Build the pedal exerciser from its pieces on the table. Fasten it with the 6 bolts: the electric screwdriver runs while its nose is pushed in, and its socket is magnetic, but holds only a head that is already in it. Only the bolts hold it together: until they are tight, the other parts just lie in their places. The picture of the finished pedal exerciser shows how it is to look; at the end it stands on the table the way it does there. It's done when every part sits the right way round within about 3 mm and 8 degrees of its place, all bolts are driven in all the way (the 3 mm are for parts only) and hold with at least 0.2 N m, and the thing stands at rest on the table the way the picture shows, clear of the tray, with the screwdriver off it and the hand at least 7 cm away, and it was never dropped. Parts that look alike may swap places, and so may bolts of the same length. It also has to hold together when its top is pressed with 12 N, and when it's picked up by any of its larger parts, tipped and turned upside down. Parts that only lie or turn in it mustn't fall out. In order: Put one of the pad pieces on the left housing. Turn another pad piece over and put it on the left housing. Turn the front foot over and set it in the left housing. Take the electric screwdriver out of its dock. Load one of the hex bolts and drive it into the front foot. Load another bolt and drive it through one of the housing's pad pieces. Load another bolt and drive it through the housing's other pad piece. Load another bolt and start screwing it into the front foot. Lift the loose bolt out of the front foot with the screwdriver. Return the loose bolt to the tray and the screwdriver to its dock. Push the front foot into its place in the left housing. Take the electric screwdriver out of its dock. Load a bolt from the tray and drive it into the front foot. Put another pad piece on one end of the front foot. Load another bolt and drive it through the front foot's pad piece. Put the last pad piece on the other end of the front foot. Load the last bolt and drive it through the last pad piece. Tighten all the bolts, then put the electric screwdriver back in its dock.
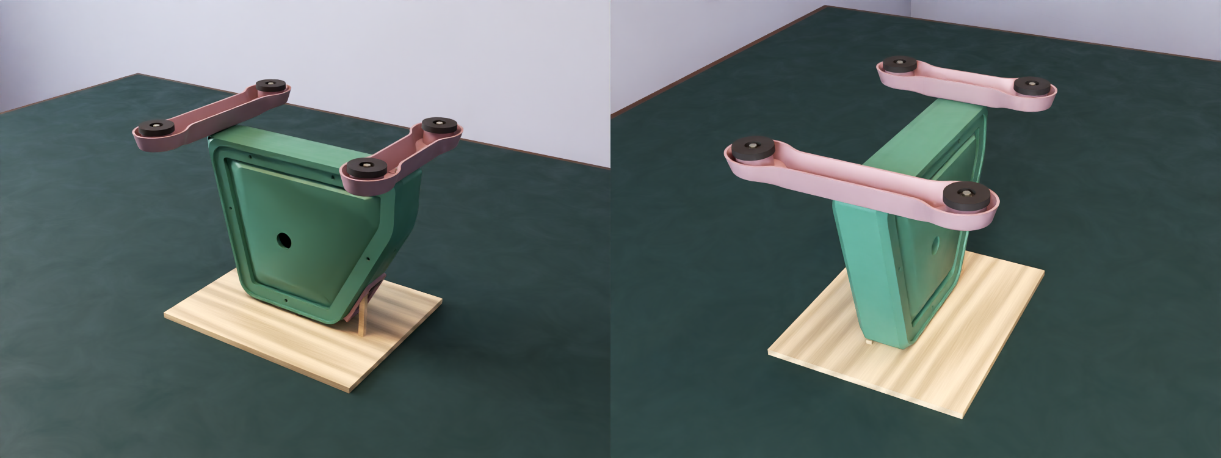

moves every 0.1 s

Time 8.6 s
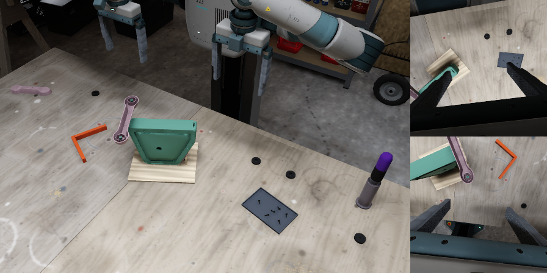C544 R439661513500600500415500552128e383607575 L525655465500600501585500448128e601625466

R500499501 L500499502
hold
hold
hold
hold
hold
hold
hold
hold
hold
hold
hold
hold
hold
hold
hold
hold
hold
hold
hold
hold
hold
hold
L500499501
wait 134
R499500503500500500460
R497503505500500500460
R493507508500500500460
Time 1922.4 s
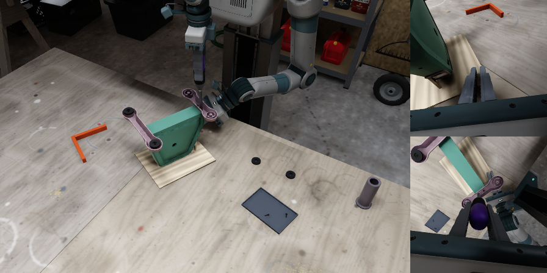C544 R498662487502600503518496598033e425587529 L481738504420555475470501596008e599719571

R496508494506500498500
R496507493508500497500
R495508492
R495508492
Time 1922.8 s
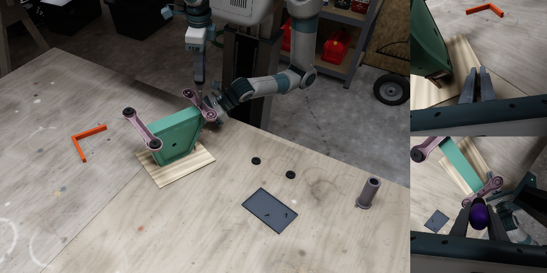C544 R498662486502600505518495598033e426587528 L481738504420555475470501596008e599719571

R495508492
hold
hold
hold
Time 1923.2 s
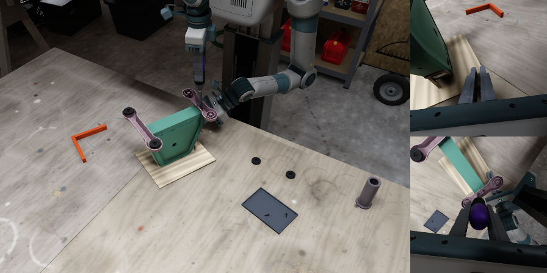C544 R498662486502600505518494598033e426588528 L481738504420555475470501596008e599719571

hold
hold
hold
hold
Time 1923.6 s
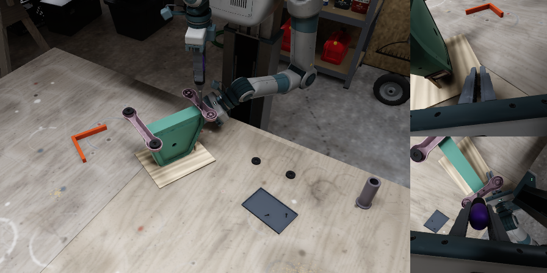C544 R498662486502600505518494598033e426588528 L481738504420555475470501596008e599719571

hold
hold
R494508492507501497500
hold
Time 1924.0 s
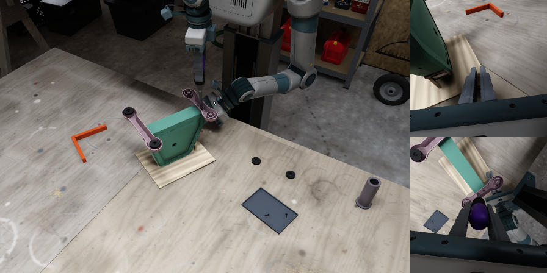C544 R498662486502600506518494598033e426588528 L481738504420555475470501596008e599719571

R493509490
R492509489507500496500
R492509489507500497500
hold
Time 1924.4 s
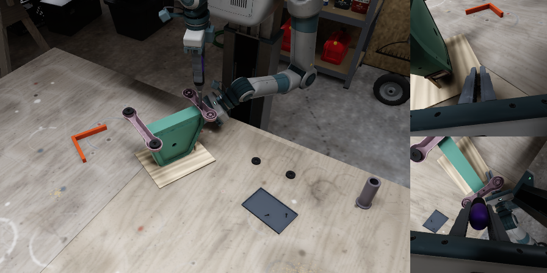C544 R498662485504600508518491598033e426589528 L481738504420555475470501596008e599719571

hold
hold
hold
R495509495
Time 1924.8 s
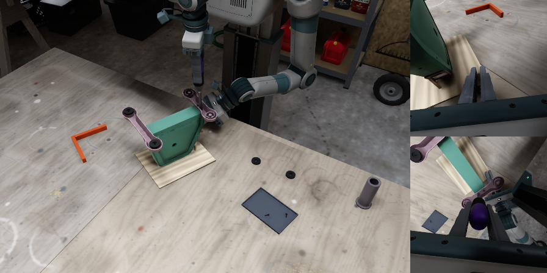C544 R498662484504599509518490598033e426589527 L481738504420555475471501596008e599719571

hold
hold
hold
hold
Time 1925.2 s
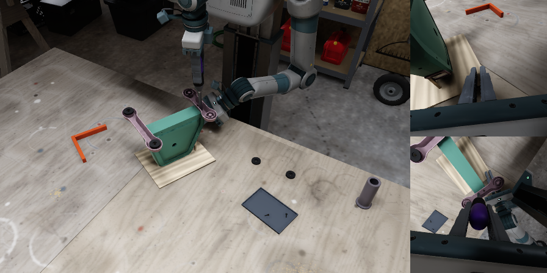C544 R497662484504599510518490598033e426589527 L481738504420555475471501596008e599719571

R495509494505500498500
R495509493507500497500e503509496
R495510492508500497500
R494510491
